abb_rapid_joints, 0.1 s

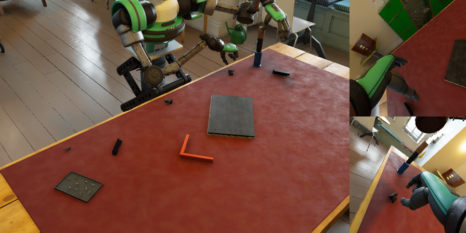R joints 45 2 -66 107 34 -62 3, 330 251 853, 7 29 -95, 21 93 30, 20, tips 15 22 124, 15 71 126, 7 43 74, -10 40 66, -21 39 59. L joints 79 44 -35 102 53 -102 34, 574 232 1077, 0 0 -100, -100 0 0, 96, tips 15 12 123, 21 -106 124, 4 -106 125, -13 -107 122, -28 -104 102. Torso joints 204. Base. Camera 1451 -1124 1720, -62 54 -58, 66 75 0
T_ROB_R: MoveAbsJ [44.8,1.8,-66.4,107.2,33.7,-61.6,2.5], vmax, fine, tool0;
T_ROB_R: g_MoveTo 19.8;
T_ROB_R: Set_thumb [15.3,22.3,124.3];
T_ROB_R: Set_index [15.3,70.9,125.5];
T_ROB_R: Set_middle [6.6,43.3,73.7];
T_ROB_R: Set_ring [-10.1,40.2,65.8];
T_ROB_R: Set_little [-21.1,39.4,59.1];
T_ROB_L: MoveAbsJ [78.9,43.6,-35.5,101.5,53.3,-102.3,34.2], vmax, fine, tool0;
T_ROB_L: g_MoveTo 96.0;
T_ROB_L: Set_thumb [15.0,12.0,123.1];
T_ROB_L: Set_index [21.1,-105.6,124.2];
T_ROB_L: Set_middle [3.9,-106.2,125.3];
T_ROB_L: Set_ring [-12.6,-106.9,121.5];
T_ROB_L: Set_little [-28.1,-104.4,102.2];
Set_torso [204.2];
Set_base [0.0,0.0,0.0];

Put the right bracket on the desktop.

T_ROB_R: MoveAbsJ [42.6,-0.1,-64.6,105.7,31.5,-64.6,9.6], vmax, fine, tool0;
T_ROB_R: g_MoveTo 19.7;
T_ROB_R: Set_thumb [15.4,22.2,124.4];
T_ROB_R: Set_index [15.1,71.1,125.5];
T_ROB_R: Set_middle [6.5,43.4,73.6];
T_ROB_R: Set_ring [-10.2,40.4,66.0];
T_ROB_R: Set_little [-21.0,39.7,59.8];
